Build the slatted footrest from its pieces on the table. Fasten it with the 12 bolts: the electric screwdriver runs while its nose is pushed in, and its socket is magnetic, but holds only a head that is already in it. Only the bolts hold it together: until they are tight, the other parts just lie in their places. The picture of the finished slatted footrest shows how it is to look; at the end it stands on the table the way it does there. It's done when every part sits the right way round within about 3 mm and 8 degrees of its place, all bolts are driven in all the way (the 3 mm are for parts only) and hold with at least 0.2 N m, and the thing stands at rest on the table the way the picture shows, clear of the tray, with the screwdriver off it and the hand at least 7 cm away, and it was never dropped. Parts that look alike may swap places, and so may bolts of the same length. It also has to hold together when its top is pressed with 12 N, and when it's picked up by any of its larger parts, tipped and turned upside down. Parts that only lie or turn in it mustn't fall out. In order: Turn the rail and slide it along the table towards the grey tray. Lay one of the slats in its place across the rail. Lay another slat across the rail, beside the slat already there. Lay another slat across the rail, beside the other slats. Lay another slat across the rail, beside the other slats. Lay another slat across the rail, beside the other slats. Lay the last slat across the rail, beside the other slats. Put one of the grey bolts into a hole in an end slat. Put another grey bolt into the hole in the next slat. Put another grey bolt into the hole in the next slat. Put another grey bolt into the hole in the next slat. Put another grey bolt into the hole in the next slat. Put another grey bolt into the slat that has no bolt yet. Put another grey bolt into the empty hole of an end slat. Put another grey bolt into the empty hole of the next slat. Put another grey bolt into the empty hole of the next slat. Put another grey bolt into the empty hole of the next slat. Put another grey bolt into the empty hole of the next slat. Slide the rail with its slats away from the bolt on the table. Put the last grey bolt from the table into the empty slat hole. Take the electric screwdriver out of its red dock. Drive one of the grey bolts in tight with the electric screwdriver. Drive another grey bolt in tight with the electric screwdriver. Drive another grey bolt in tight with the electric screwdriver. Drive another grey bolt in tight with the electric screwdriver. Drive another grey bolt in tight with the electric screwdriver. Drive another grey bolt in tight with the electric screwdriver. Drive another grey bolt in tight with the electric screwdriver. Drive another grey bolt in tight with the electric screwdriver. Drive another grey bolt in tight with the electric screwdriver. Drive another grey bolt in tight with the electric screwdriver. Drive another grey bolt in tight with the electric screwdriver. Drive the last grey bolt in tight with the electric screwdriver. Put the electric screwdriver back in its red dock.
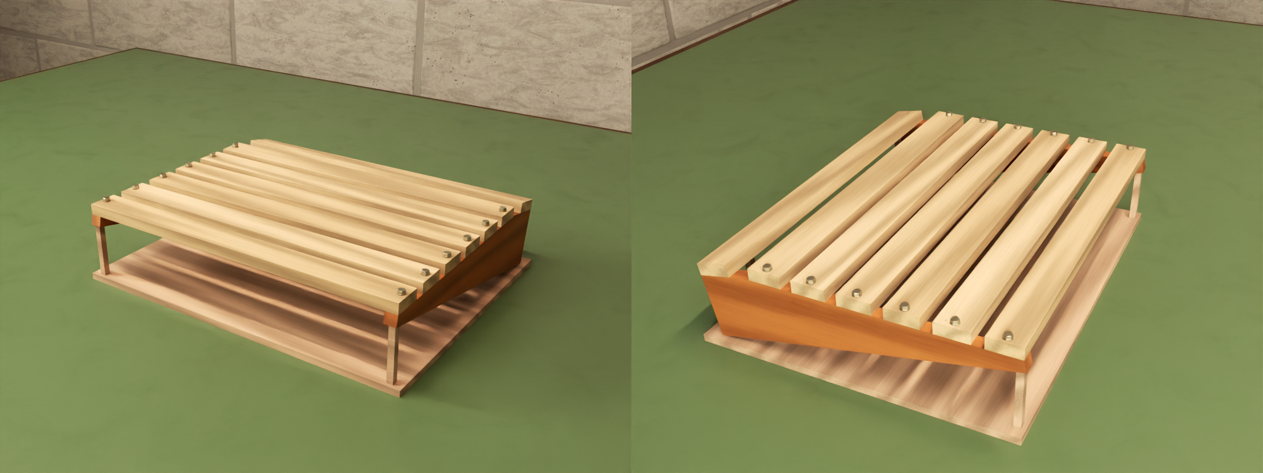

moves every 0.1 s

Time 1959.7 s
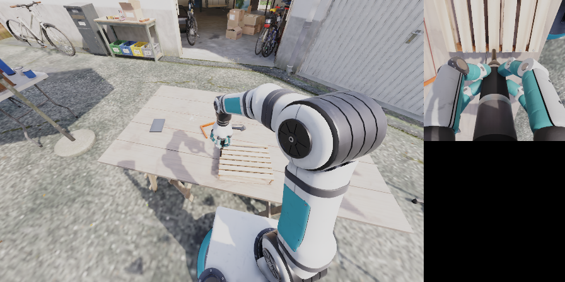C551 R513653365501600499413500451029t500478645i521493645m513518645r486518644l479493645e539539281 E513551

Rt499527482
Rt499527482
Rt499527482l538512468
Rt499527482
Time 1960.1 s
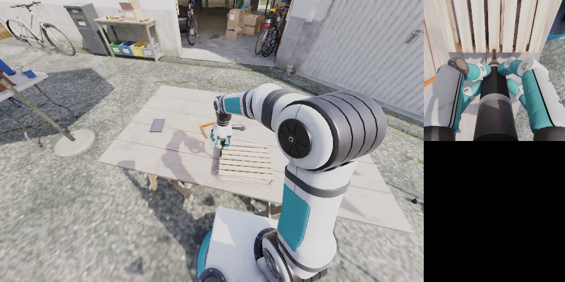C552 R513653365501600499413501450029t500478645i521490645m517515644r492520644l479498644e539539281 E513551

Rt499528482r521467469l538509468
Rt499527482i466522471m471476474r513464470l538500470
Ri467524471m468478474r510463470l538496470
R501502498i466524470m468477473r511463470
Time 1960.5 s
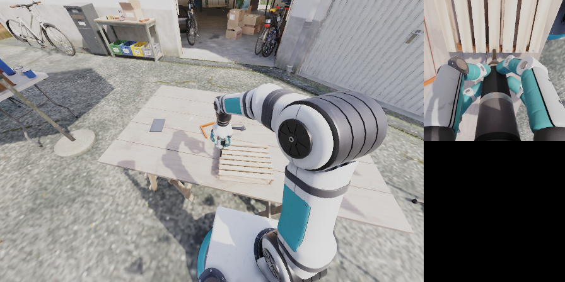C551 R513653365501600499413501450029t500477645i521490645m517515644r491519644l479497644e539539281 E513551

Rm470476473l539499469
R501499499l540502468
R501495499i466518471l540506468
R501494499i467514473m481471475r524469469l539511468
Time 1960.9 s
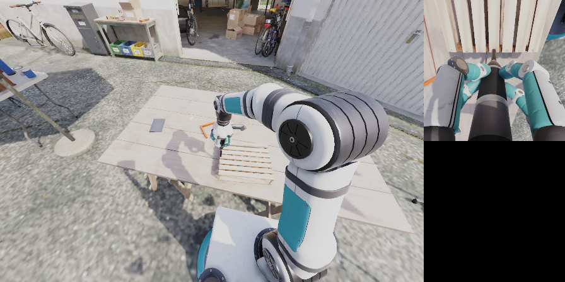C552 R513652365501600499413501451029t500477645i520497644m507520644r481514644l478488645e539539281 E513551

R501494499t499528481i468511474m486469476r528471469l539516468
R500493496503500500500i468509475m487468476r529472469l538518468
R500494491506500501500t499528482i468509475m487468476r529473469
R503496495502500503500t499528481i467509474l538517467
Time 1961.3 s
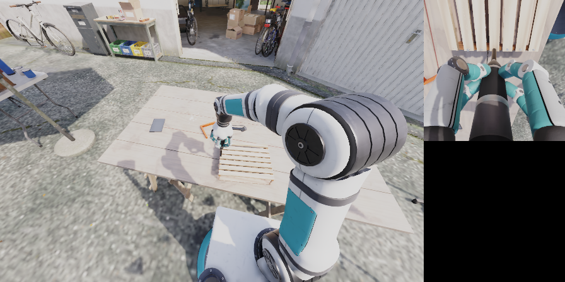C552 R513651363501600503413502451029t500477645i520495645m509519645r483516644l478491645e540537277 E513551

R507497504496500505500t499528481m485468474r528471468l539516466
R503498510493500501500t499528481
R495498509494500495500t499528482i465511473l539514467
R492497501499500494500t499528481i465511472
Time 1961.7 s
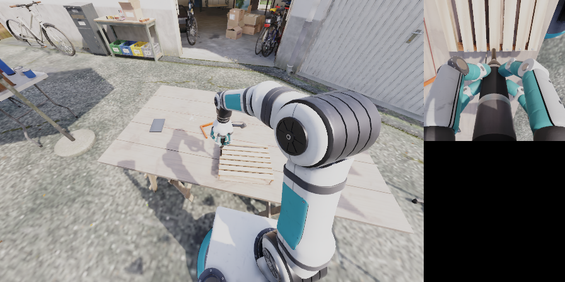C552 R512651366502600495413499451029t500477645i521494645m512518645r486517644l479493645e539540282 E513551

R495497491505500497500t499528482
R501496490505500500500t499528482r524469469
R505496496502500502500t499528482m480470473l538512468
R505498503499500502500t499528481i464512471r523469469
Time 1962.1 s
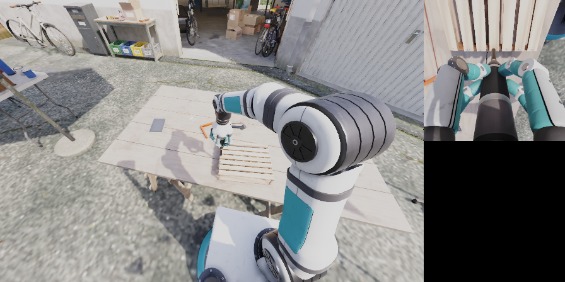C552 R513650365502600500413502451029t500477645i522493645m513518645r487518644l479493645e539538279 E513551

R503499505t499528481
R501498507t499528481
R501497508t499528481i464511471
R502498506t499528481
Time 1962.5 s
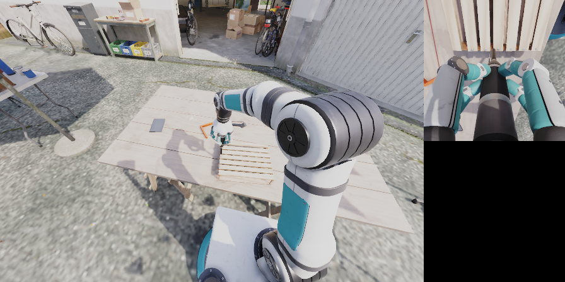C552 R513650368502600499413501451029t500477645i522493645m513518645r487518644l479493645e539540282 E513551

Rt499528481
Rt499528481
Rt499528482
Rt499528482
Rt499528481
Rt499528481
Rt499528481
Rt499528481
Rt499528481
Rt499528481
Rt499528481
Rt499528481
Rt499528481
Rt499528481
R501497499t499528481
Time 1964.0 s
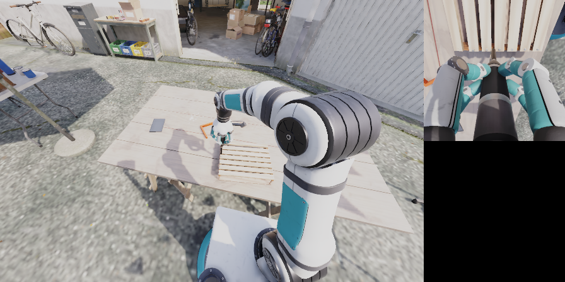C552 R513650368502600499413501451029t500477645i522493645m513518645r487518644l479493645e539540282 E513551

R501495500t499528481
R501493503500500501500t499528481i463511471
R501492507t499528481
R502494509499500501500t499528481
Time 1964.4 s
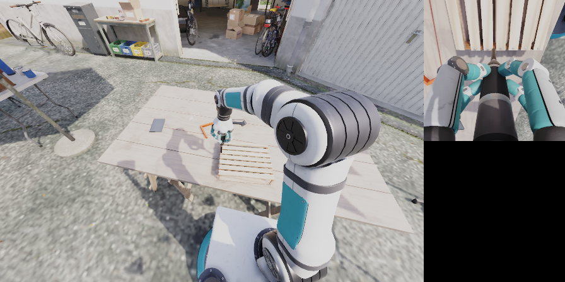C552 R513648370501600499413500451029t500477645i522493645m513518645r487518644l479493645e539540283 E513551

R502497509t498528481
R502499507t498528481
R501499504t498528481
Rt498528481
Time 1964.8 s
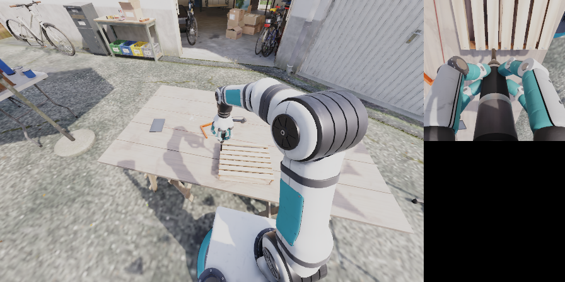C552 R514648373500600498413499451029t500477645i522493645m513518645r487518644l479493645e539542286 E513551

R501499499t498528481i463510471
Rt498528481
Rt498528481
Rt498528481
Rt498528481
Rt498528481
Rt498528481
Rt498528481
Rt498528481
Rt498528481
Rt498528481
Rt498528481
Rt498528481
Rt498528481
Rt498528481
R501498499t498528482
R501500499t498528482
R501500500t498528482
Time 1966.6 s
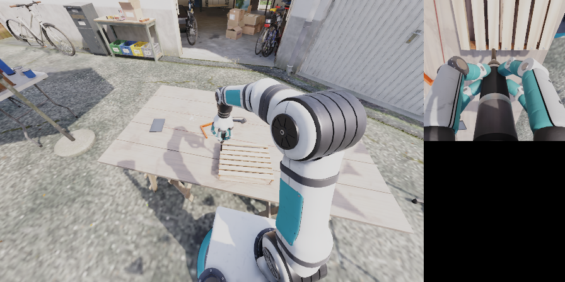C552 R514649373500600498413499451029t500477645i521493645m513518645r487518644l479493645e539542286 E513551

R501500501t498528482
Rt498528482
R499498499t498528482
R499497498500500501500t498528481m479470472
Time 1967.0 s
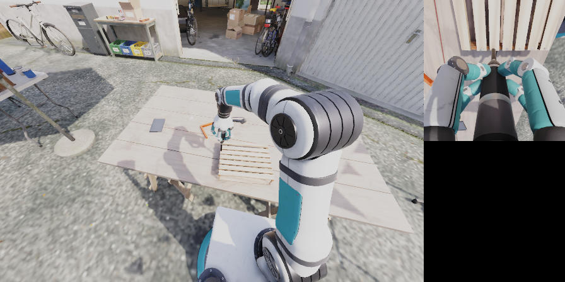C552 R514650374500600498413499451029t500477645i521493645m513518645r487518644l479493645e539542287 E513551

R500497497t498528481i464511471
R502498496t498528482
R502498496t498528482
R503498497t498528482
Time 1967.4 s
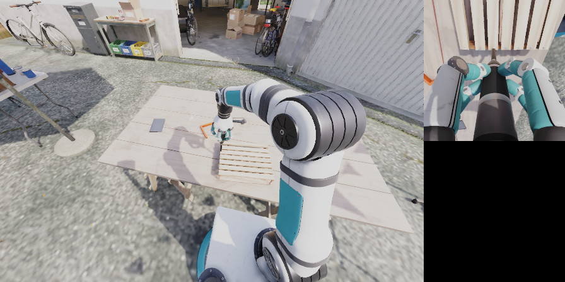C552 R514650373500600498413499451029t500477645i521493645m513518645r487518644l479493645e539542286 E513551

R503498499t498528481
R503498500t498528481
R502497501t498528482
R501497502t498528482
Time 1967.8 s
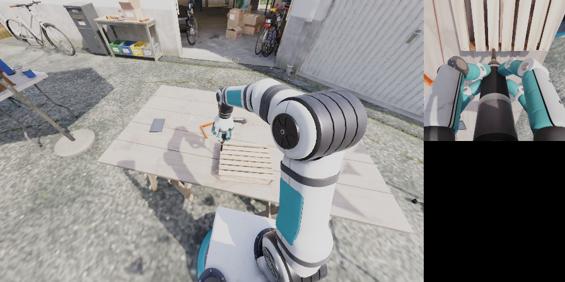C552 R515650374500600498413498451029t500477645i521493645m513518645r487518644l479493645e539542286 E513551

R499498502t498528482
R498498500t498528481
R497497498t498528481
R498498497t498528482
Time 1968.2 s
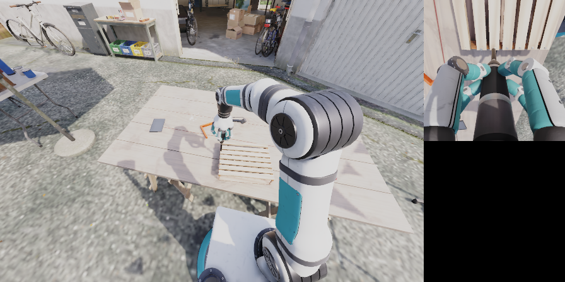C552 R514650374500600498413499451029t500477645i521493645m513518645r487518644l479493645e539542287 E513551

R499498496t498528482
R502498495t498528482
R503498495t498528481
R505498497t498528481
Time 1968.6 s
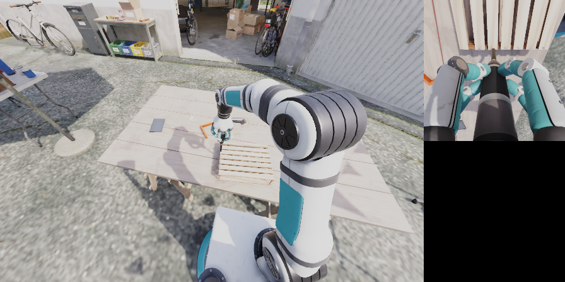C552 R514650373500600498413499451029t500477645i521493645m513518645r487518644l479493645e539542286 E513551

R505499499t498528482r522468469
R503499500t498528482
R499499501t498528482
R498499501t498528482r523469469
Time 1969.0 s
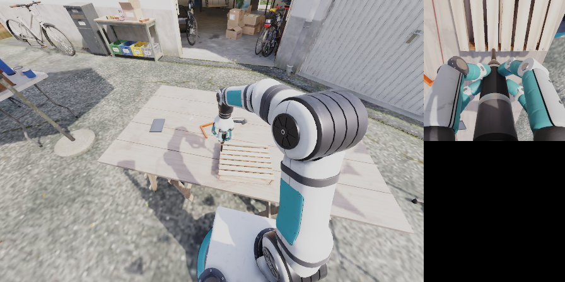C552 R515650373499600498413498451029t500477645i521493645m513518645r486517644l479493645e539542286 E513551

R499499500t498528482
Rt498528481
Rt498528481
Rt498528481m480470472
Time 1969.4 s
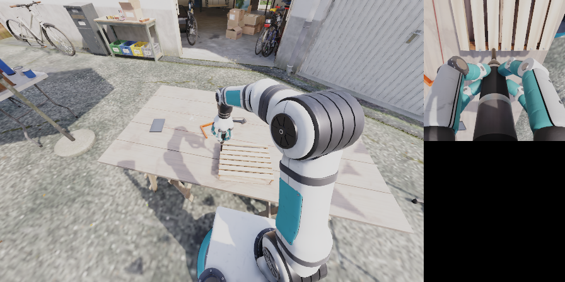C552 R514650374500600497413499451029t500477645i521493645m513518645r487517644l479493645e539542287 E513551

Rt498528482
Rt498528482
Rt498528482i463510471
Rt498528482l538512469
R500497499t498528482
Rt498528482
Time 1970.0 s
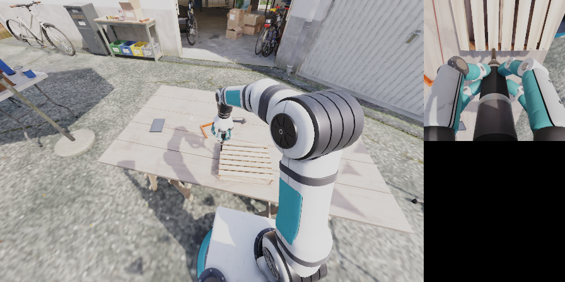C552 R514650374500600497413499451029t500477645i521492645m513518645r487517644l479493645e539542287 E513551

R500497500t498528482
R501498500t498528482
Rt498528482
R502498499t498528481
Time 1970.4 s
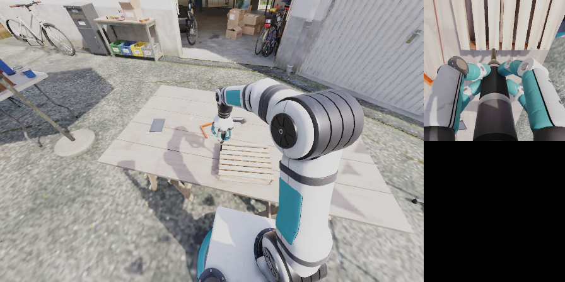C552 R514650374500600498413499451029t500477645i521492645m513518645r487517644l479493645e539542287 E513551

Rt498528481
R502498498t498528481
Rt498528482
R500498497t498528481
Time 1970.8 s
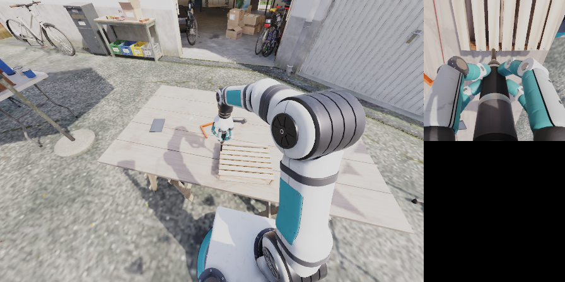C552 R514650374499600498413498451029t500477645i521492645m513518645r487517644l479493645e539542286 E513551

R499498497t498528481
R499498498t498528481
R499498499t498528481
R499498500t498528481
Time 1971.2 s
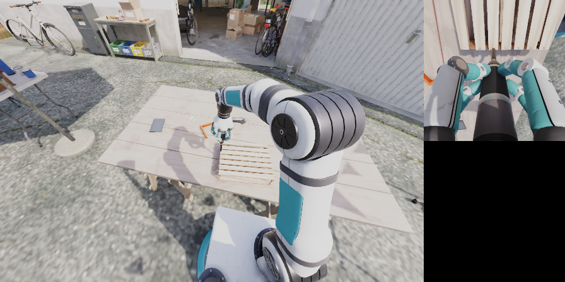C552 R514650373500600498413499451029t500477645i521492645m513518645r487517644l479493645e539542286 E513551

R500498501t498528481
R502498501t498528481
R503498501t498528481
R503499500t498528481
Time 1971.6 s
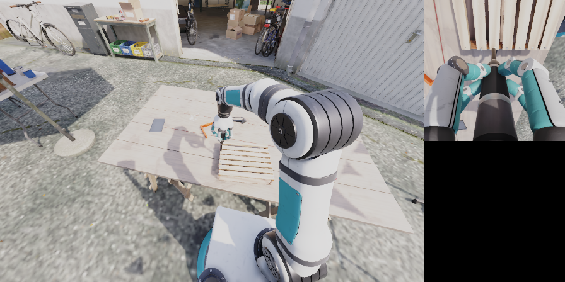C552 R514650374500600498413498451029t500477645i521492645m513518645r487517644l479493645e539542287 E513551

R503499498t498528481
R503499497t498528481
R502499496t498528481
R500499497t498528481
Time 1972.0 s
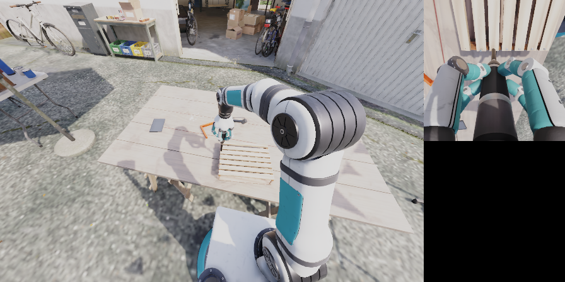C552 R515650374499600498413498451029t500477645i521492645m513518645r487517644l479493645e539542286 E513551

R499499498t498528481
Rt498528481
Rt498528481
Rt498528481
Rt498528481
Rt498528481
Rt498528481
Rt498528481
R501499499t498528481
R502498499t498528481
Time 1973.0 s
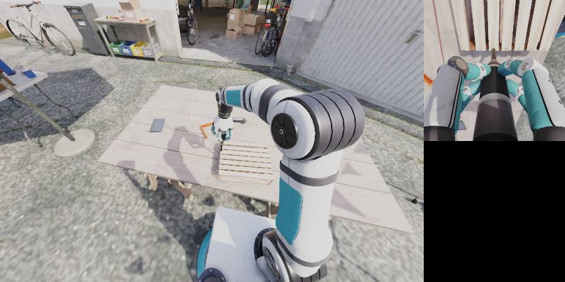C552 R514650374500600498413499451029t500477645i521492645m513518645r487517644l479493645e539542287 E513551

R503497498t498528481
R503496499t498528481
R501496501t498528481
R499497502t498528481
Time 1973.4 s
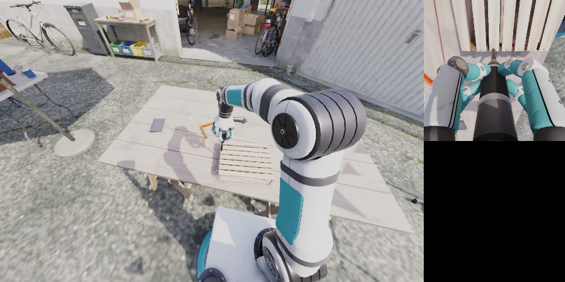C552 R515649374500600498413498451029t500477645i521492645m513518645r487517644l479493645e539542286 E513551

R498499501t498528481
R498498499t498528481
R497498498t498528481
R498498496t498528481m480469472
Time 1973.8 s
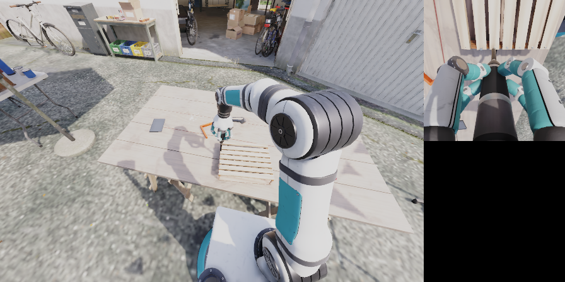C552 R513650374500600498413499451029t500477645i521492645m513518645r487517644l479493645e539542287 E513551

R500498495t498528481
R503498495t498528481
R504498496t498528481
R504498498t498528481
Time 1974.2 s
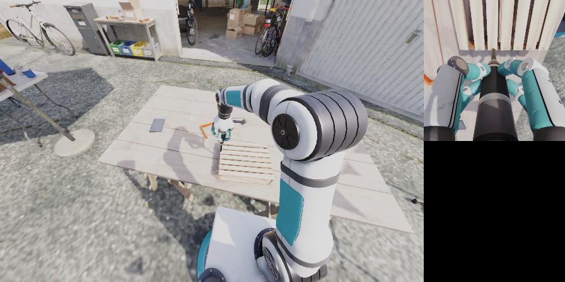C552 R514650373500600498413499451029t500477645i521492645m513518645r487517644l479493645e539542286 E513551

R504498500t498528481
R503498502t498528481i464511470
R502498503t498528481
R500498502t498528481
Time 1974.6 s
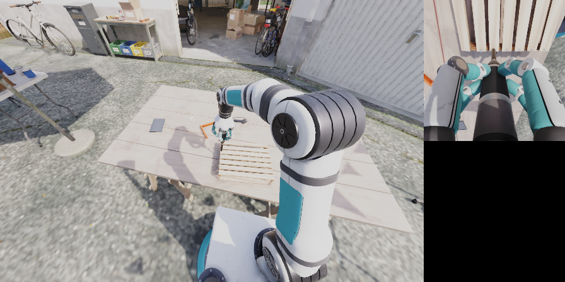C552 R515650374500600498413498451029t500477645i521492645m513518645r487517644l479493645e539542287 E513551

R498498501t498528481m480470472
R496498499t498528481
R496498498t498528481l538511469
R498498496t498528481
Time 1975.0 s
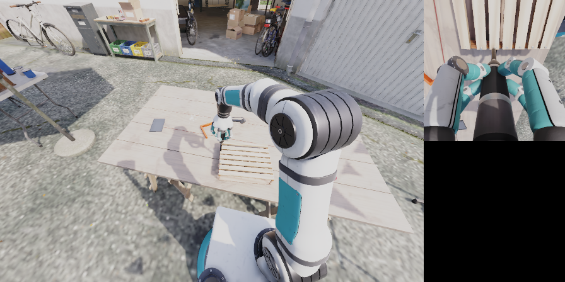C552 R513650374500600498413499451028t500477645i522492645m513518645r487517644l479493645e539542287 E513551

R500498494t498528481
R502498496t498528481
R503498499t498528481
R504499500t498528481
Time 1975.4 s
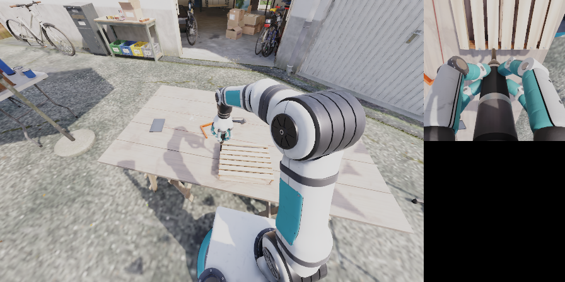C552 R514650373500600498413499451029t500477645i522492645m513518645r487517644l479493645e539542286 E513551

Rt498528481
R501499499t498528481
Rt498528481
Rt498528481
